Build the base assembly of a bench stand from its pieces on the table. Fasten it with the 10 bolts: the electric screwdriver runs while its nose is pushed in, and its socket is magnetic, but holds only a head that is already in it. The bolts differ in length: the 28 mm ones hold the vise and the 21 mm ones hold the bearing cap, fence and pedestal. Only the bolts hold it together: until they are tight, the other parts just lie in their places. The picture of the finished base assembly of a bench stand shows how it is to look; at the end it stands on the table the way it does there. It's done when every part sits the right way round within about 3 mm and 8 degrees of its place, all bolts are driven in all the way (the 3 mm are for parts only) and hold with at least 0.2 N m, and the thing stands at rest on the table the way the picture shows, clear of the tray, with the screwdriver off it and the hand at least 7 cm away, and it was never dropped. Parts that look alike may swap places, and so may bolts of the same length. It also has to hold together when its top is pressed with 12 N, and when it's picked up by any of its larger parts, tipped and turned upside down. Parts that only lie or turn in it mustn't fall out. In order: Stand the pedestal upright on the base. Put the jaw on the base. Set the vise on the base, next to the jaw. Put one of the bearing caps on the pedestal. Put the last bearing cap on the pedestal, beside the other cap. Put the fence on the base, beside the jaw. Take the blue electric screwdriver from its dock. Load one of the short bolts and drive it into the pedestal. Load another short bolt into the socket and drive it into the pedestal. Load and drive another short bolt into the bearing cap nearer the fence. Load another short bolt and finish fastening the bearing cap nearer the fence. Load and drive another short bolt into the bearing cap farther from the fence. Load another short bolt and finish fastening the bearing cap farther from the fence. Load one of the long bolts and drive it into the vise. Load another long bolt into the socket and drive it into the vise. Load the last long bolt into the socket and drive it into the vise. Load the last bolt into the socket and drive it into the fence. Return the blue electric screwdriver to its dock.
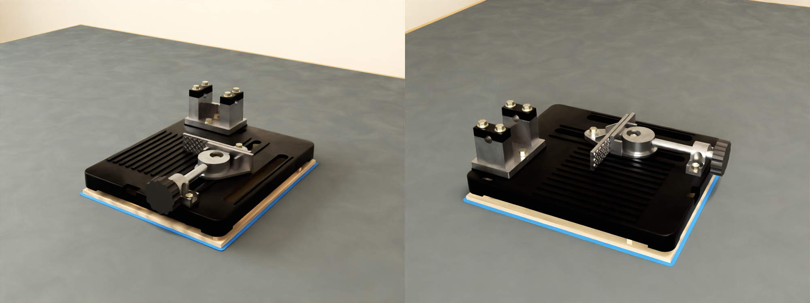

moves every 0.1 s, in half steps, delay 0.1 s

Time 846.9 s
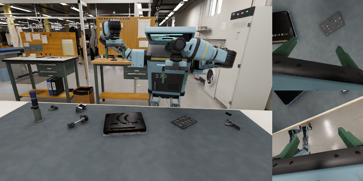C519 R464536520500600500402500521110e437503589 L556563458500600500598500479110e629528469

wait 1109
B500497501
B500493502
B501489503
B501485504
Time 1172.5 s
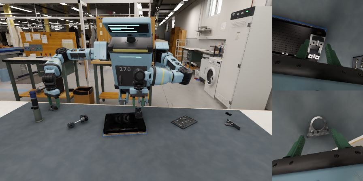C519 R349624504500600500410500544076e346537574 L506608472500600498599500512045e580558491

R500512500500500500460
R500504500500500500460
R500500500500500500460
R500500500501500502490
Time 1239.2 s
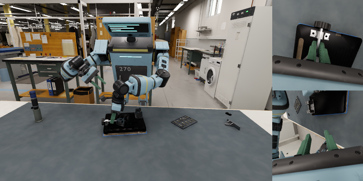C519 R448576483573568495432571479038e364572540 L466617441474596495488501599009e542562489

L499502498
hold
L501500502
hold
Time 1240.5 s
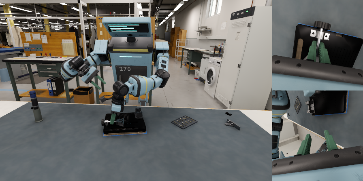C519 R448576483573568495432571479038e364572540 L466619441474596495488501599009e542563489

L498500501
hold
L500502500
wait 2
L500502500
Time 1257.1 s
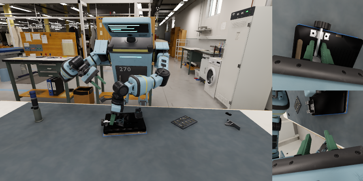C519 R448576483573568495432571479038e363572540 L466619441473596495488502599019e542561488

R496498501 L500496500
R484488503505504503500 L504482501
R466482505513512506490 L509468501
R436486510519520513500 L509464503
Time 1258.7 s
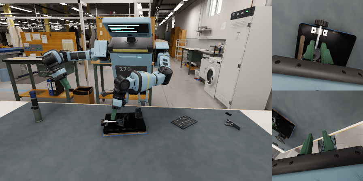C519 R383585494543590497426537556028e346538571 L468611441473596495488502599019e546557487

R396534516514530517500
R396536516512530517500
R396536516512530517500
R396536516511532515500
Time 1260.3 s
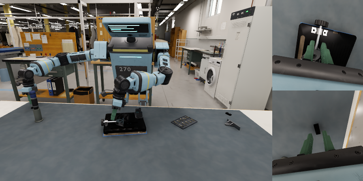C519 R309617506500600500490500599028e346545571 L468611441473596495488502599019e546557487

hold
hold
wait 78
R500508500
R497524499
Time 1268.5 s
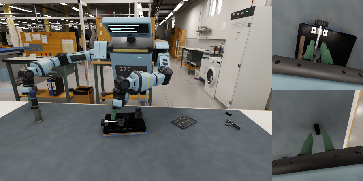C519 R309617505500600500489500599028e346545571 L468611441473596495488502599019e546557487

R497538499
R499544498
R500538500
R500524500
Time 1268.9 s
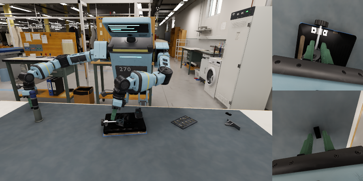C519 R309624505500600500489500599028e347550569 L468611441473596495488502599019e546557487

R500512500500500500472 L500500500
hold
hold
hold
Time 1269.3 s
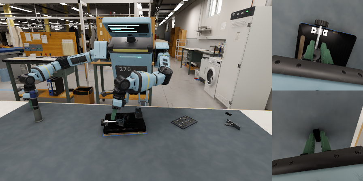C519 R309628505500600500489500599016e348552568 L468611441473596495488502599019e546557487

R500492500
R500474500
R500462500
R501460502
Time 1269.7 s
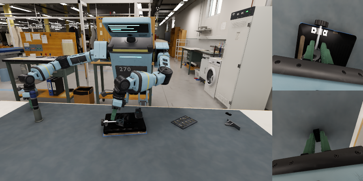C519 R309625505500600500489500599016e347550569 L468611441473596495488502599019e546557487

R500468500
R500484500
hold
hold
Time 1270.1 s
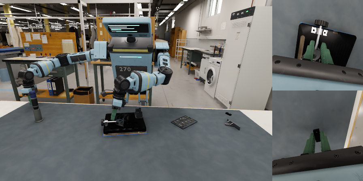C519 R309619505500600500489500599016e347546570 L468611441473596495488502599019e546557487

hold
R500500500
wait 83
R508490499500494500500 L510494499
R522478497500488500500 L527484498
R548468493499472498500 L553474496
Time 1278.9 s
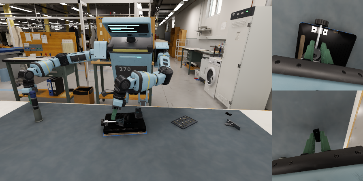C519 R310618505500600500486500599016e346546571 L469610441473596495488502599019e547557487

R575466486499456498500 L578468496
R596468484500448500500 L596468492
R602472484500448500500 L604470492
R606476483499448498500 L604472492
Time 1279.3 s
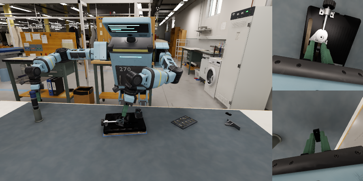C519 R327611502500600500456500590016e346536574 L487604440473596495488502599019e562555486

R608480482499450498500 L603472492
R607480480499452498500 L604474492
R607482480499452498500 L604474492
R607482480499452498500 L601476495
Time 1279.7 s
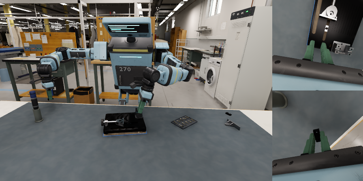C519 R350606499500600500426501567016e346533574 L509598438473596495488502599019e580553489

R605486481502454499500 L595478495
R605486481502456499500 L577482497
R605486481500454500500 L554488498
R607488480499454498500 L528492497
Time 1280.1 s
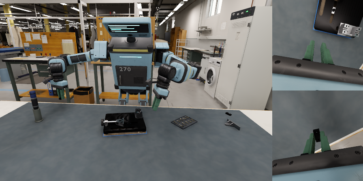C519 R373603495501600500408501538016e347548569 L528593437473596495488502599019e594550495

R607490480499456498500 L510498499
R610490482500456500500e534552428
R608490482500454500500e530524423
R607490480499454498500e529504419
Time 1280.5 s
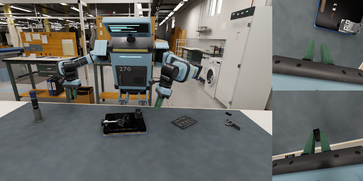C519 R396600490501600500400501505016e353563555 L530593437473596495488502599019e596550496

R607492480499456498500e533494418
R605492481499456498500e536486417
R606494483499456498500e540482416
R606496483499456498500e549484415
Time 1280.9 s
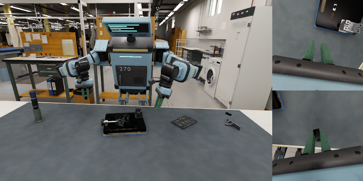C519 R419599486501600500404501471016e360562537 L530593437473596495488502599019e596550496

R606494483499454498500e557484417
R608496482499454498500e567486420
R608496482499454498500e572482422
R607496480500454500500
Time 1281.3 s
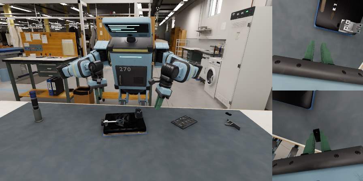C519 R442598482502600501419502441016e372559519 L530593437473596495488502599019e596550496

R607496480498454501500
R610496482497454499500
R608496482499454498500e593490449
R608500482499452498500
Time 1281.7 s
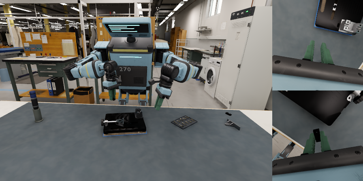C519 R466597478501600501445501417016e391558504 L530593437473596495488502599019e596550496

R610502482497450499500
R610508484497448499500
R608508482497446499500
R598516484499446498500
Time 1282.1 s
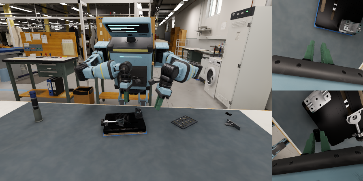C519 R489598474501600501480501402016e413555496 L530593437473596495488502599019e596550496

R586526485499448498500
R558534490497464499500
R525538494
R503528497499498498500
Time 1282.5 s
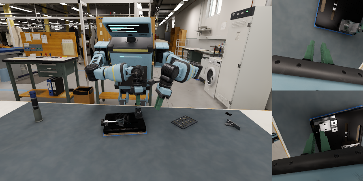C519 R505604472501600501511500401016e430555494 L530593437473596495488502599019e596550496

hold
hold
hold
R500500500
hold
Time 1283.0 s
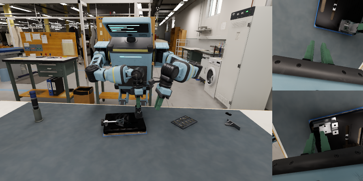C519 R505606472502600501511501401016e431557495 L530593437473596495488502599019e596550496

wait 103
R500502500
R501506502499498503500
R503508501499498504500
R502508499
R502506499
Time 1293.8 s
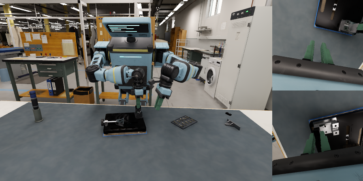C519 R505608472500600500512500401016e432557495 L530593437473596495488502599019e596550496

R500504500
R500504500
R500504500
R500504500
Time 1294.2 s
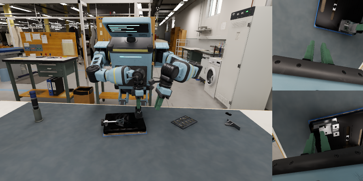C519 R505609472500600500512500401016e432558495 L530593437473596495488502599019e596550496

R500504500
R500504500
hold
hold
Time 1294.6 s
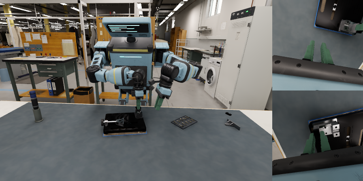C519 R505609472500600500512500401016e432558495 L530593437473596495488502599019e596550496

hold
hold
Re506530511
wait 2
R500502500
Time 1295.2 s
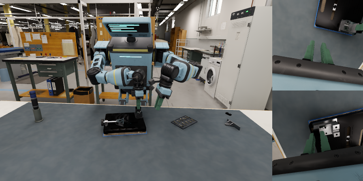C519 R505609472500600500512500401016e433562497 L530593437473596495488502599019e596550496

hold
R500504500
hold
R500500500
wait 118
R500500500500500500515
R500500500500500500509
hold
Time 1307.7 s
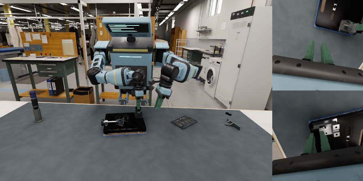C519 R505609472500600500512500401018e433562497 L530593437473596495488502599019e596550496

hold
R500498500 L503498501
R500486500 L512490505502494499500
R500470500 L528478510504486499509
R500462500 L557478520508474498500
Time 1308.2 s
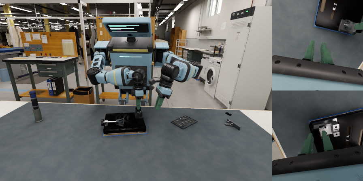C519 R505608472500600500512500401025e433561496 L531592437474596495487501599019e597549496

R500464500 L583484530511462496500
R500478500 L599494535511458496500
L605500538511460494500
L605506540511460494500
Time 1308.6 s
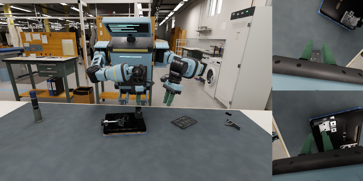C519 R505601472500600500512500401025e433558495 L547588443477597495463496593028e608547504

L605506538510462497500
L605508538510462497500
L603512539509462495500
L603514539509464495500
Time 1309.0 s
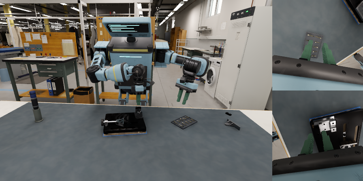C519 R505601472500600500512500401025e433558495 L570590451481598496437491577028e621546518

L603516539507464496500
L603516539507464496500
L603518539507464496500
L603518539507464496500
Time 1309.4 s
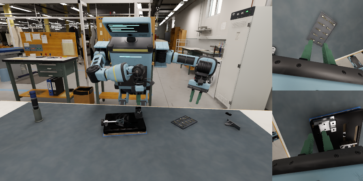C519 R505601472500600500512500401025e433558495 L592593460485599497418490557028e630543532

L603520539504464494500
L605522540504464494500
L605522540504464494500
L603524539504464494500
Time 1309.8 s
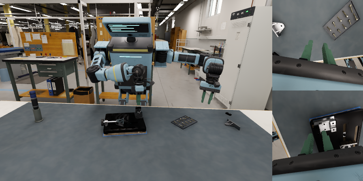C519 R505601472500600500512500401025e433558495 L614597468489599497406491532028e635539545

L601526539504464494500
L601526539504462494500
L600526537504462494500
L599532535503462495500
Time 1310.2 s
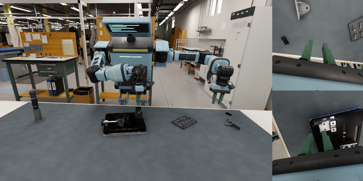C519 R505601472500600500512500401025e433558495 L636603477494600498400494505028e637536553

L598538536503460495500
L593542533502460493500
L583544530502462493500
L562540522501472496500
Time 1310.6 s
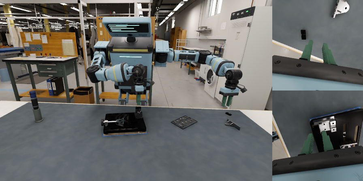C519 R505601472500600500512500401025e433558495 L657611484497600499403497475028e637535555

L536534514501482496500
L514522506
L504508501499498498500
hold
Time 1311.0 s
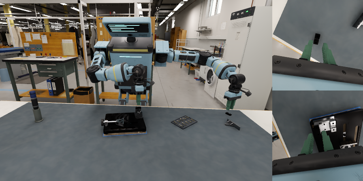C519 R505601472500600500512500401025e433558495 L666618487500600500408500461028e637537554

hold
hold
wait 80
L500508500
L503524501501500502500
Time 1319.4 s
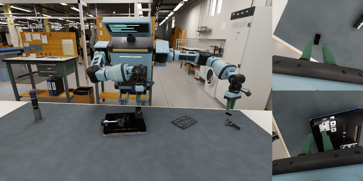C519 R505601472500600500512500401025e433558495 L667618487500600499408500461028e637537554

L503538503
L501544504499498503500
L498538501
L501522502500500500500
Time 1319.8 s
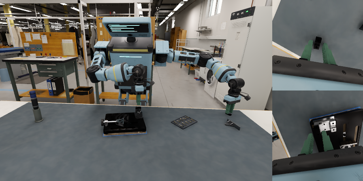C519 R505601472500600500512500401025e433558495 L667626488498600499408498460028e637540552

L500510500500500500472
L500504500500500500500
hold
hold
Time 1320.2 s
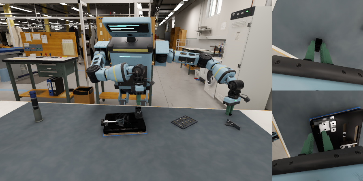C519 R505601472500600500512500401025e433558495 L667628488499600499408498460016e636541551

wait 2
L500490500
L500474500
L500460500
L500458500
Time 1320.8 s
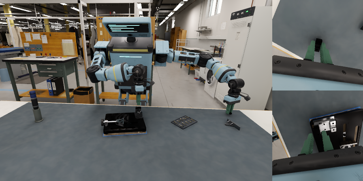C519 R505601472500600500512500401025e433558495 L667625488499600499408498460016e637540552

L500470500
L500486500
hold
hold
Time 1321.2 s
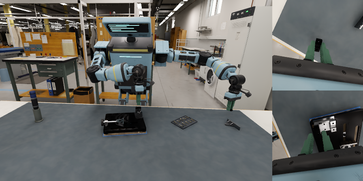C519 R505601472500600500512500401025e433558495 L667619488499600499408498460016e637537554

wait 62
R500498500 L499498498
R498486501500500494500 L489488499501502504500
R496470501498502488500 L474472498501504510500
R489448504499504477500 L447458498501506523500
R485426505498506467500 L421452496501508535500
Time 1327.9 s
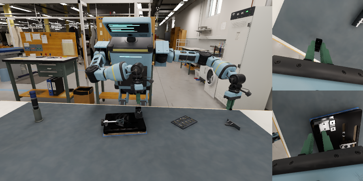C519 R505598472504600500511499401025e430558495 L664616488495600500408496461016e637537554

R475414506499508458500 L403452493500508540500
R469410508501508449523 L393454492500508540500
R467408508501508443500 L389456494500508540500
R467408508502508441500 L389458494500508540500
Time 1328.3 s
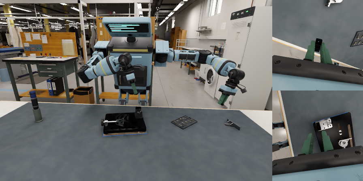C519 R500580473534594498505496400029e414560497 L645606487469595501410471467016e638534556

R471414509503508438500 L390460491500508538500
R476418510503508438500 L392462490500508538500
R486432509502506441500 L390462491498508539500
R500446506504506446500 L390462491497506537500
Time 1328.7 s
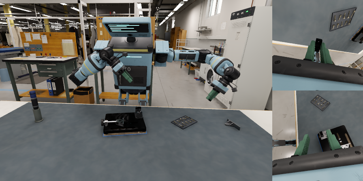C519 R494561475571570495497496400048e399568506 L622598485445583503419448472016e638534556

R509466503504504459500 L390462491497506537500
R511480503504502472500 L390462491497506537500
R509492501501502485500 L390462491497504537500
R504498499500500494500 L390462491495504537500
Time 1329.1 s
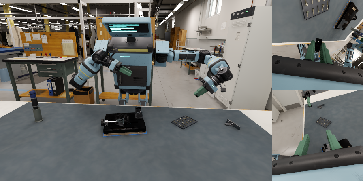C519 R494553476589545494493500400048e396578512 L598589483425566505435427478016e637535555

L392464490495504537500
L394466492494504535500
L394464492494504535500
L394462492494502535500
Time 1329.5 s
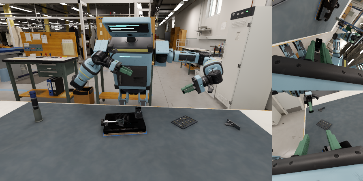C519 R495553476590543494493500400048e396579513 L575581481410544506456412482016e637538552

L394464492494502535500e490524468
L396466491494502535500
R500500500 L396466491495500537500
L394468492495500537500
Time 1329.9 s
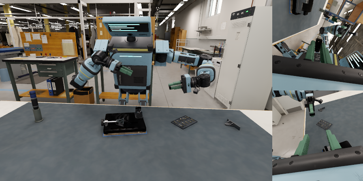C519 R495552476590543494493500400048e396578513 L552573480402519507480403487016e635544545

L396464491493500536500e475548454
L398464490493498536500
L398462490495498537500
L401462492494498540500
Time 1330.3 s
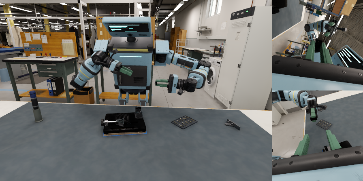C519 R495553476590543494493500400048e396579513 L529566478401492507507401491016e629555535

L405464492494498540500e442574451
L412466493495496537500
L431472495496496528500
L453480498497498518500
